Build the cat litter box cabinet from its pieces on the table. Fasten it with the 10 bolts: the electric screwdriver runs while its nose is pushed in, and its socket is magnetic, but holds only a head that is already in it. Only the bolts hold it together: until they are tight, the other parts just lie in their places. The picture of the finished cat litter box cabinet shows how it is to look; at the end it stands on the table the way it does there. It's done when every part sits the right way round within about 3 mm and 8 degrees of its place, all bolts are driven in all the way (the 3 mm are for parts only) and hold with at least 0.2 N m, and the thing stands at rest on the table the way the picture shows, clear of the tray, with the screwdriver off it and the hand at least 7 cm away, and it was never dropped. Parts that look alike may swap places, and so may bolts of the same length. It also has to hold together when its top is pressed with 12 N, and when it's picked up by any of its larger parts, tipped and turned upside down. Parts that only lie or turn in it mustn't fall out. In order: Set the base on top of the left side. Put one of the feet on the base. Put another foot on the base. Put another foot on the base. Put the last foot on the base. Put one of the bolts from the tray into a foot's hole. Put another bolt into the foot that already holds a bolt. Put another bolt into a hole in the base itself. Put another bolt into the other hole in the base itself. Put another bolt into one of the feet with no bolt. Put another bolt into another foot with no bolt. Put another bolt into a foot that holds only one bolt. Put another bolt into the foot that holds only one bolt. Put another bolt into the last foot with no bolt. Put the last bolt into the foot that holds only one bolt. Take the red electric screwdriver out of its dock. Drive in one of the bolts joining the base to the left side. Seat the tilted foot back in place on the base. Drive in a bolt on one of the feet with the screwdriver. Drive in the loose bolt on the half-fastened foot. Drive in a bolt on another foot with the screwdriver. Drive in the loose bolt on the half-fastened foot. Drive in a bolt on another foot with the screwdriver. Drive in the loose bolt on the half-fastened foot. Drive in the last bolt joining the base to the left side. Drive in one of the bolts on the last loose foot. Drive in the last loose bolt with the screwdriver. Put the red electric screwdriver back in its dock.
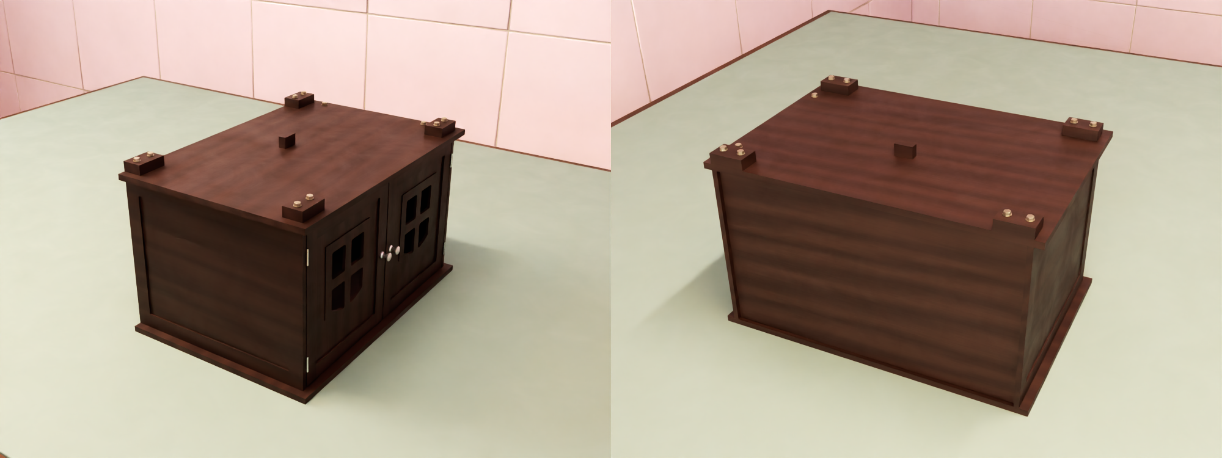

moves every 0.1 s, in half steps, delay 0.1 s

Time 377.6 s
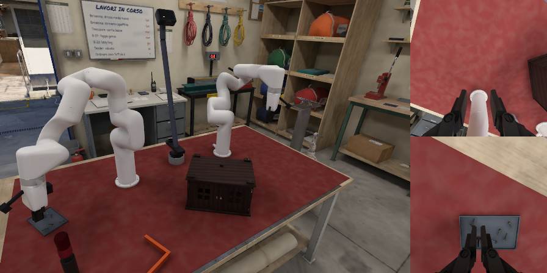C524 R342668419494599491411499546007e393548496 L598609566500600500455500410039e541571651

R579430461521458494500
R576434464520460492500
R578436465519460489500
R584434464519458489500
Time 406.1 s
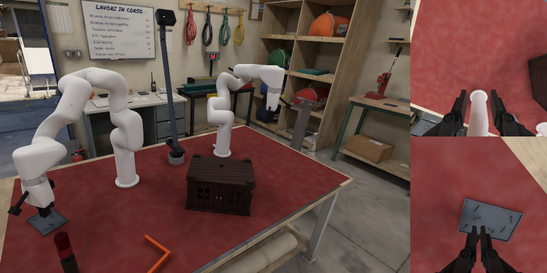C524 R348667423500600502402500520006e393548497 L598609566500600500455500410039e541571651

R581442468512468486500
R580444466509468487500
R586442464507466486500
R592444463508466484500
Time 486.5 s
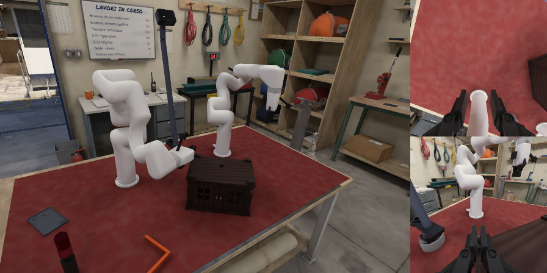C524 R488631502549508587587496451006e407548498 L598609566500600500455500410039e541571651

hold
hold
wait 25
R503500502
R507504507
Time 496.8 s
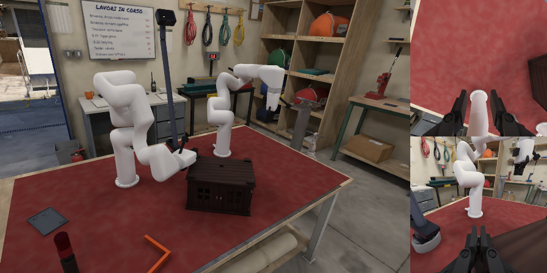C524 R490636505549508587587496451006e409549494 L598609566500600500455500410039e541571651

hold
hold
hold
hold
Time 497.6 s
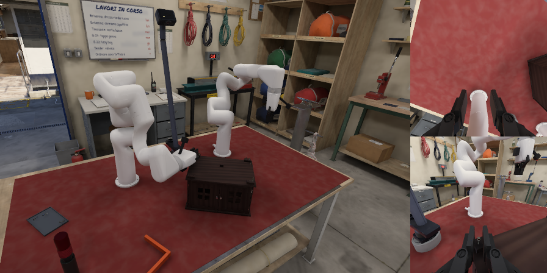C524 R490636505549508587587496451013e409549494 L598609566500600500455500410039e541571651

R491486482501502510500
R481482463503504521500
R472484445506506535500
R460486426508508549500
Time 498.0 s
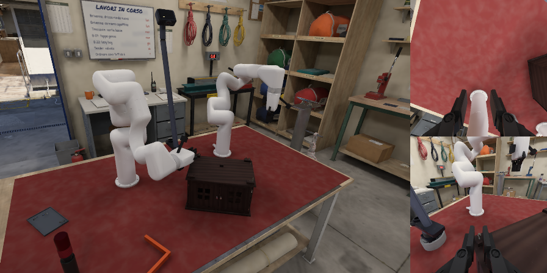C524 R487633499550512586586506449013e407548497 L598609566500600500455500410039e541571651

R453488416509510559500
R449490406509514566500
R450492409509516566500
R446494407509520566500
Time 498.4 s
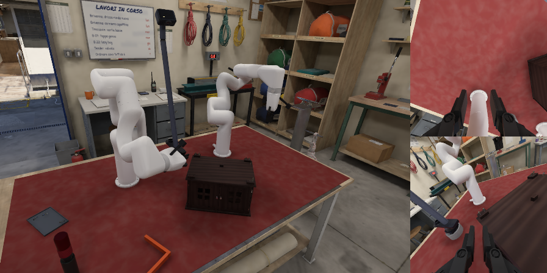C524 R476631480549530582567548443013e404547500 L598609566500600500455500410039e541571651

R443494409510522564500
R436492408509524566500
R435494414509526563500
R429496415507530562500
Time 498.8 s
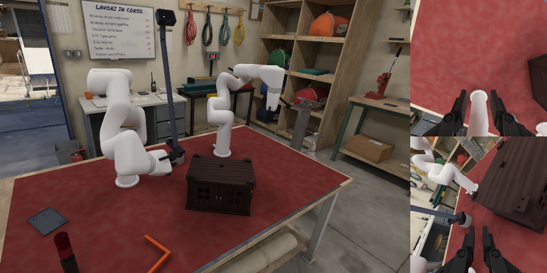C524 R463629461546546576527574438013e402547499 L598609566500600500455500410039e541571651

R424498423506532559500
R417498426506534559500
R415498429505538558500
R409500435503540557500
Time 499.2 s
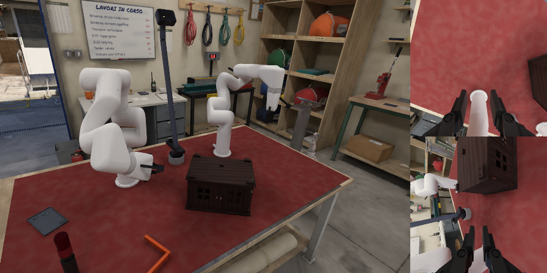C524 R447629446542561567479578442013e401547497 L598609566500600500455500410039e541571651

R404498442502542554500
R402500449503544553500
R400504455502546552500
R397510460500548550500
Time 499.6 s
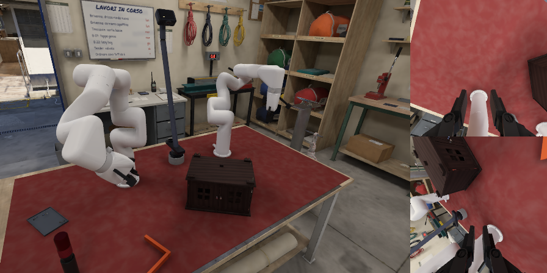C524 R427629435536574556436563457013e399547499 L598609566500600500455500410039e541571651

R394514464500552548500
R400524470497552544500
R403534476496552543500
R406544483495554540500
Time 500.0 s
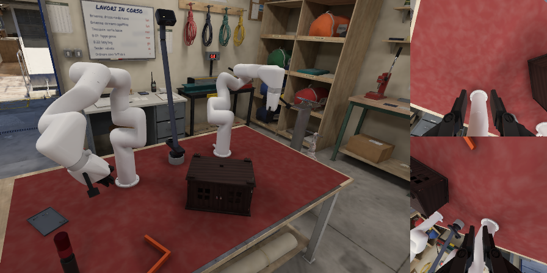C524 R406633428529585543408538487013e398547501 L598609566500600500455500410039e541571651

R405550488495558540500
R408558494493560536500
R413564497491560535500
R415572501491560532500
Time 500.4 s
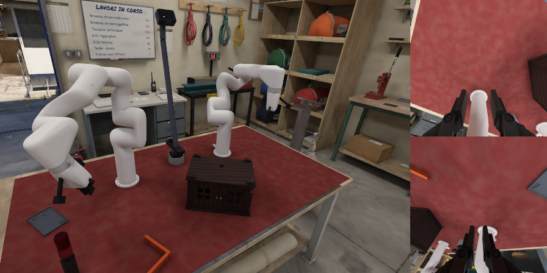C524 R386645427521593529405513528013e397547504 L598609566500600500455500410039e541571651

R420572502488560528500
R416576504487564527500
R418576504485564526500
R421578503485564523500
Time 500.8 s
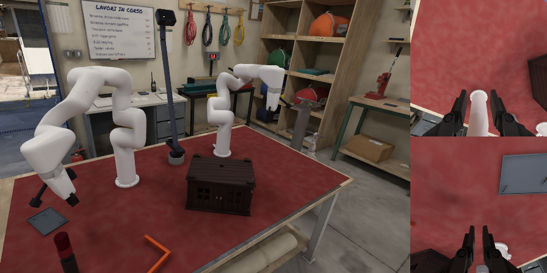C524 R369659427513598514425500566013e396547504 L598609566500600500455500410039e541571651

R426576504482562519500
R432574505483558515500
R437572509484552513500
R452558504488540511500
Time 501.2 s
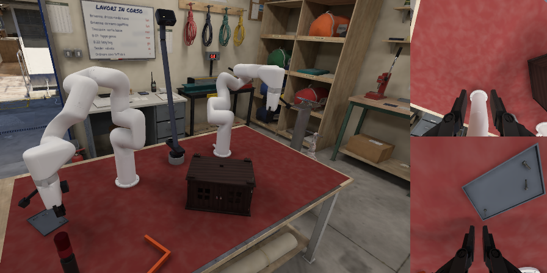C524 R354674428505600500458502591013e393548498 L598609566500600500455500410039e541571651

R469546503490526508500
R484532502495514504500
R495520504
hold
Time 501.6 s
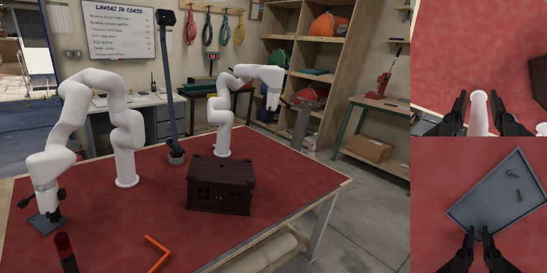C524 R350681428501600496470504595013e391549492 L598609566500600500455500410039e541571651

hold
hold
hold
hold
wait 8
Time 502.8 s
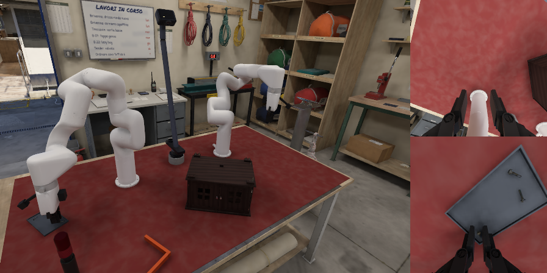C524 R350681428501600496470504595013e391549492 L598609566500600500455500410039e541571651

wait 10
R500500500500500500497
R500502500
R500504500
R502506501500502500500
R502508501
R502510501
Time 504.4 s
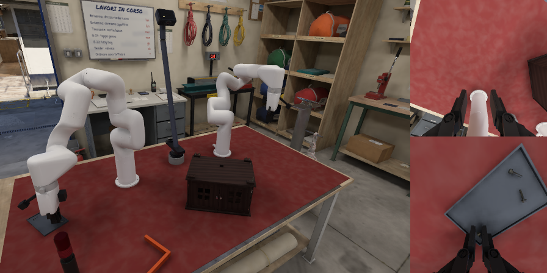C524 R350682428501600496471504596010e390549491 L598609566500600500455500410039e541571651

R500512500
R498510499
R500508500
hold
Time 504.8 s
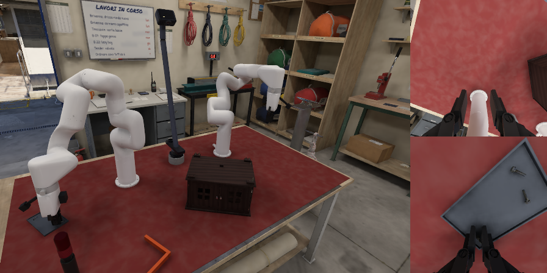C524 R350684428501600496471504595010e390549489 L598609566500600500455500410039e541571651

R500502500
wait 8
R500502500500500500490
hold
hold
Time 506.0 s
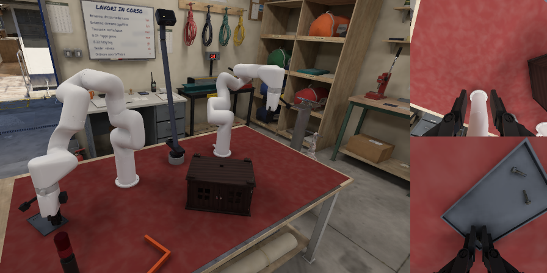C524 R350684428501600496471504596007e390549489 L598609566500600500455500410039e541571651

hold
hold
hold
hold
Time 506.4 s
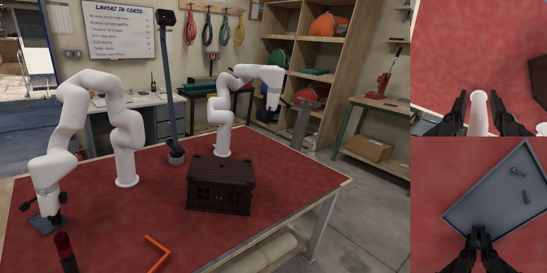C524 R350684428501600496471504595006e390549489 L598609566500600500455500410039e541571651

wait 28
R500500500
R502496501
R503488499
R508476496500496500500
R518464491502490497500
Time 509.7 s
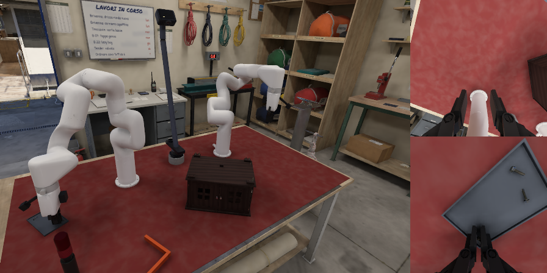C524 R350683428501600496470504595006e390549490 L598609566500600500455500410039e541571651

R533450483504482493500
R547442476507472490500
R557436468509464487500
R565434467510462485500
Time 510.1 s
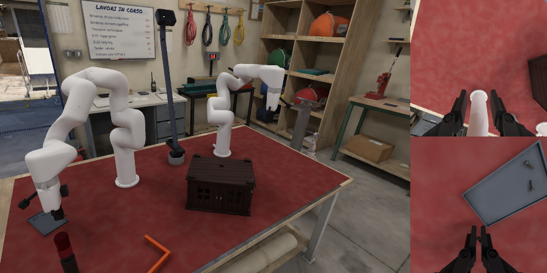C524 R358673425506600499456503590007e393548497 L598609566500600500455500410039e541571651

R573430459508458484500
R575432463509458482500
R574436468508458481500
R573436469506458480500
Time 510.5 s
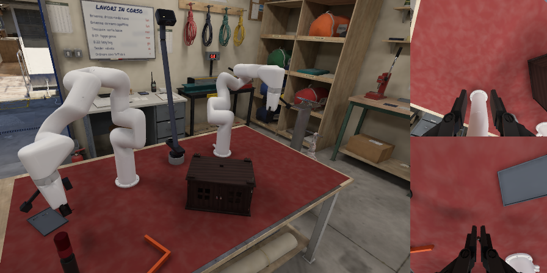C524 R374657417517598509430505572006e396547499 L598609566500600500455500410039e541571651

R569438469504460479500
R573438466504460479500
R577442467503460478500
R585446470501460477500
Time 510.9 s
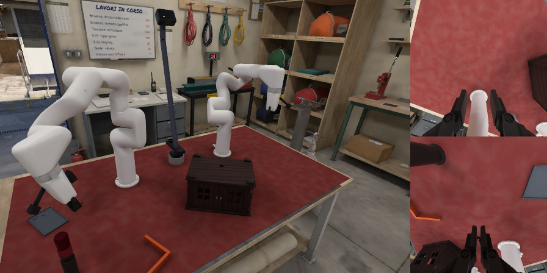C524 R387646411525595517416513552006e396548497 L598609566500600500455500410039e541571651

R590450473502460475500
R591456474500462474500
R594464474500462474500
R600472475499462473500
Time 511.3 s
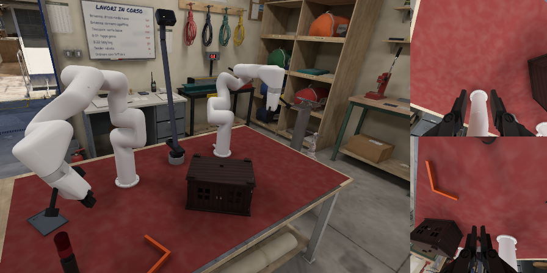C524 R407635405536589526408530524006e397549489 L598609566500600500455500410039e541571651

R603478482497462472500
R601484488495464471500
R602490491495466471500e500510467
R605496497494466470500
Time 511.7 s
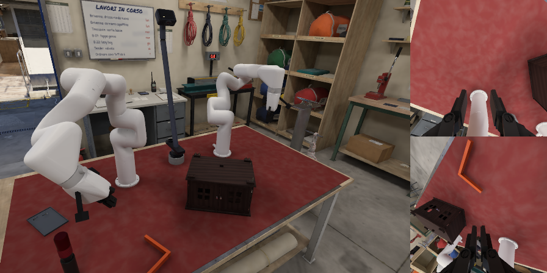C524 R429632402545582535412548499006e398551482 L598609566500600500455500410039e541571651

R603498501492468468500
R604500506492468468500
R603502508491470470500
R606500510490470467500
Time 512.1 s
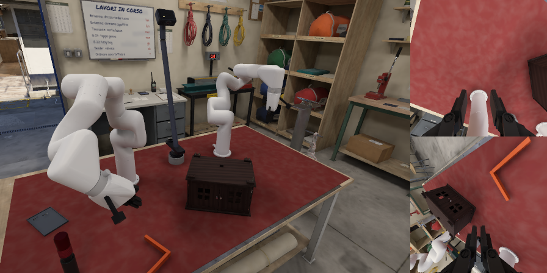C524 R450632403553574542428565477006e400553476 L598609566500600500455500410039e541571651

R605498515489472466500
R600498519489472466500
R600498526489472466500
R601500529487474465500
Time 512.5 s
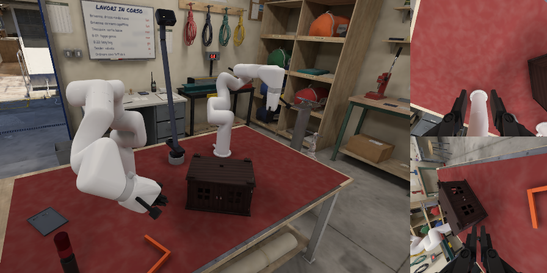C524 R472631407559564549452577458006e403556471 L598609566500600500455500410039e541571651

R601500533487476462500
R598502536487476462500
R592502539485478464500
R589500542485480464500
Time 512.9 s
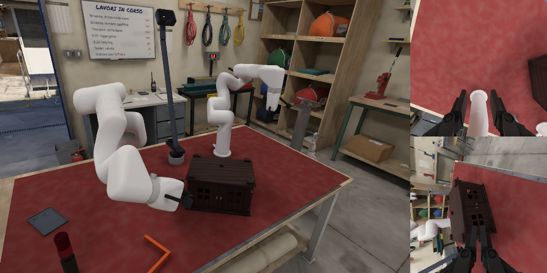C524 R492632414565553555481581444006e406558467 L598609566500600500455500410039e541571651

R592496549485480461500
R589498554485482464500
R586498555485484464500
R584498554485486464500
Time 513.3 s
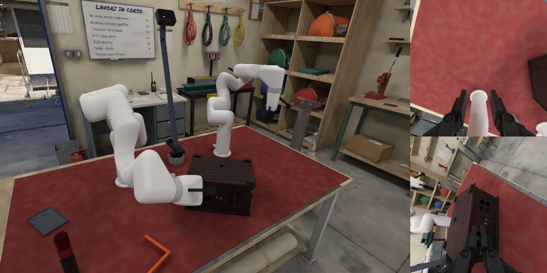C524 R511631424569541559510576435006e409560465 L598609566500600500455500410039e541571651

R586500552485486461500e513516480
R587498553483486460500
R591498555482488459500
R589494554482490459500
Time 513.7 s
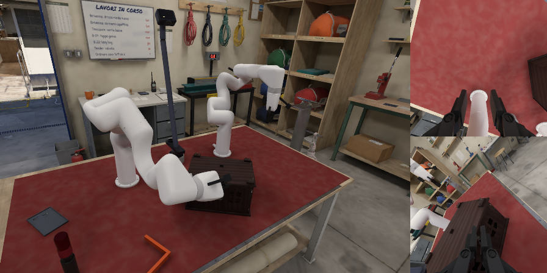C524 R529631435573528562537561430006e413565460 L598609566500600500455500410039e541571651

R587496557482490459500
R581500556482492462500
R575504550484494466500
R559510537489496473500
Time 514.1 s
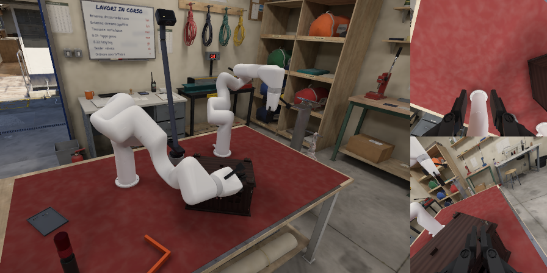C524 R545630447574516565556539427006e420571456 L598609566500600500455500410039e541571651

R541514525492498480500
R522512514494500487500
R510510507
R502508501
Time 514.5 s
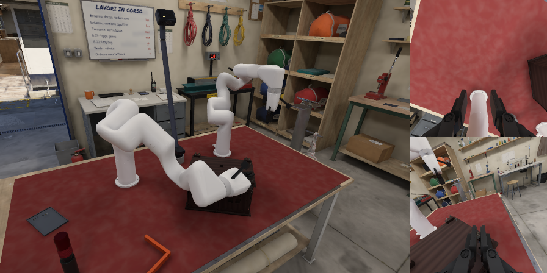C524 R551633451575511565560530426006e423575453 L598609566500600500455500410039e541571651

hold
R500502500
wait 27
R496502502
R491502506
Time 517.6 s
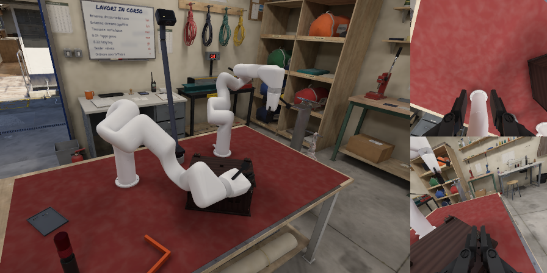C524 R551634451575511565560530426006e423575453 L598609566500600500455500410039e541571651

R493502507
R497502505
R499504502
R500506500
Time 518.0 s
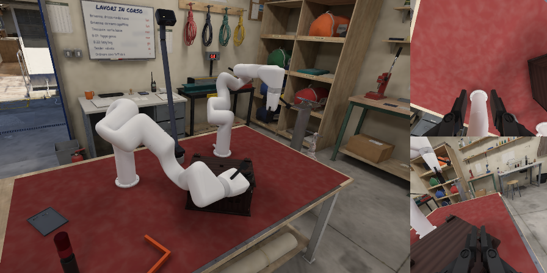C524 R550634452575511565560530426006e422574453 L598609566500600500455500410039e541571651

R500506500
R500506500
R500506500
R500506500
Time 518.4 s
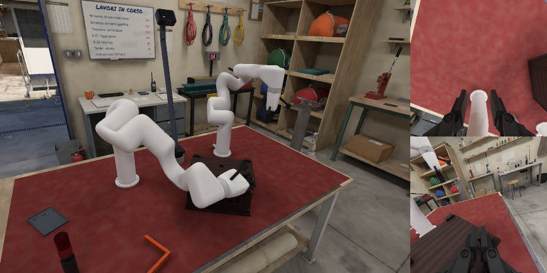C524 R550635452575511565560530426006e423575453 L598609566500600500455500410039e541571651

R500504500
hold
hold
hold
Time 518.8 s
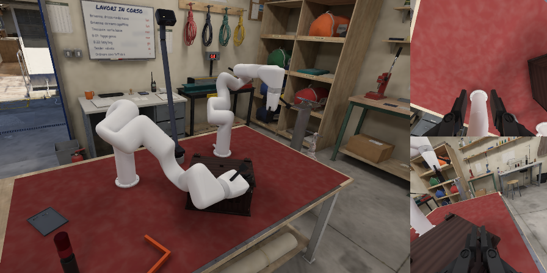C524 R550636452575511565560530426006e423575453 L598609566500600500455500410039e541571651

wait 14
R500502500
R500504500
R500506500
R500508500500500500515
R500506500500500500507
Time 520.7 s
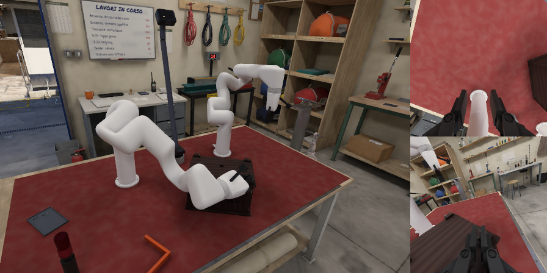C524 R550637452575511565560530426006e423576453 L598609566500600500455500410039e541571651

hold
hold
hold
hold
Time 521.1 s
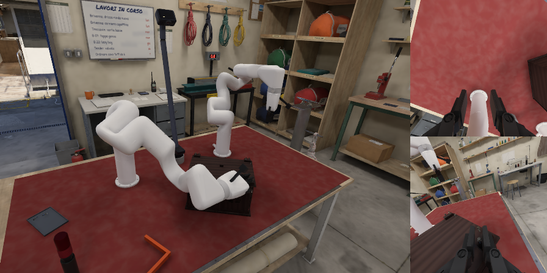C524 R550637452575511565560530426013e423576452 L598609566500600500455500410039e541571651

hold
R497502501
R497498501
R493492496501500503500
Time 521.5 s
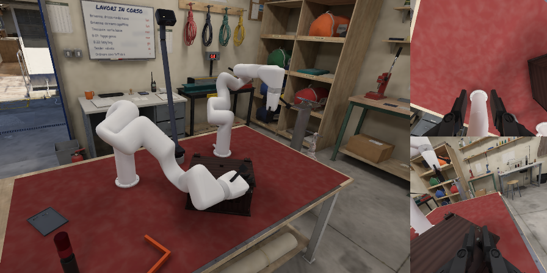C524 R550637452575511565560530426013e423575453 L598609566500600500455500410039e541571651

R489486491499500504500
R474484478500502507500
R458488470501502513500
R439496455504504519500
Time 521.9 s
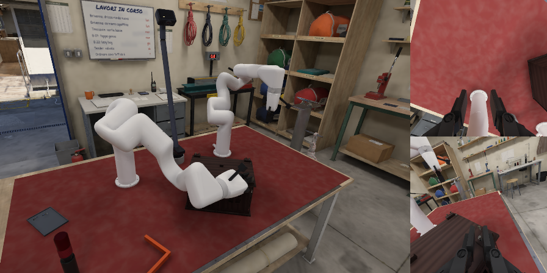C524 R546634449575514565558533425013e420572455 L598609566500600500455500410039e541571651

R427498447503506524500
R419502441504506527500
R417502440503506528500
R418504443503508528500
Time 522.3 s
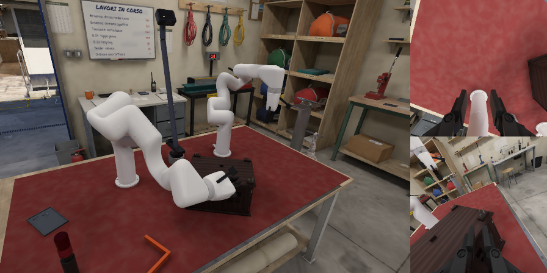C524 R531634438575525562548544424013e413565459 L598609566500600500455500410039e541571651

R418500443504508527500
R414500441504510527500
R413502440504510527500
R412500441503510528500
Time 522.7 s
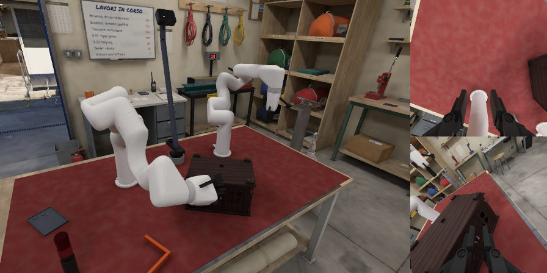C524 R513635426573538557533554422013e408561464 L598609566500600500455500410039e541571651

R408500439503510528500
R406498440501512527500
R406502447501514527500
R410502455502514526500
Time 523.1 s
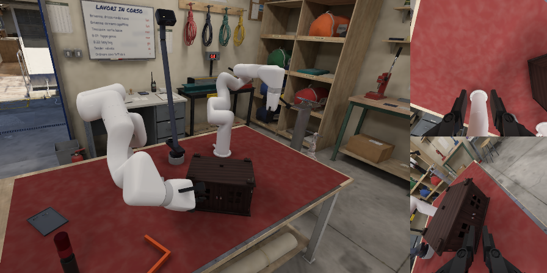C524 R494635414569551551515560421013e404558467 L598609566500600500455500410039e541571651

R412504459502514526500
R406504457502514526500
R405502459501514524500
R397504460501516524500
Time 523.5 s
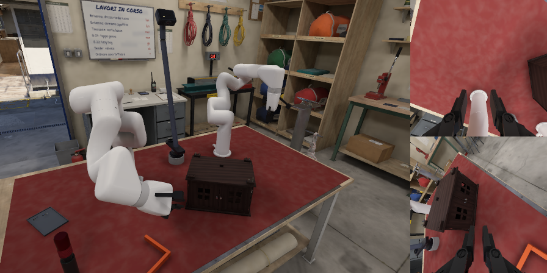C524 R476635405564562545495562421013e401556470 L598609566500600500455500410039e541571651

R398502469501516524500
R401502473502516523500
R400502474502518523500
R399504479499518523500
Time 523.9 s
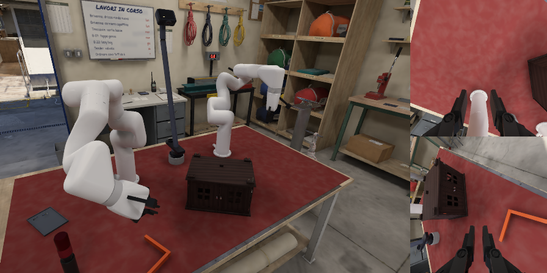C524 R454636398558572538475560424013e399554473 L598609566500600500455500410039e541571651

R400502484499518523500
R401502487498520521500
R398502490498520521500
R396500494498520521500
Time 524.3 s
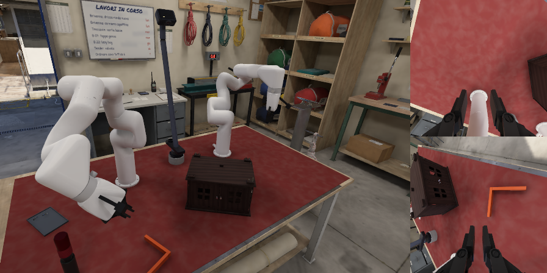C524 R433636395552581529456554428013e397552478 L598609566500600500455500410039e541571651

R398502498498520521500
R394504501498522521500
R397502506497520519500
R399502512496522521500
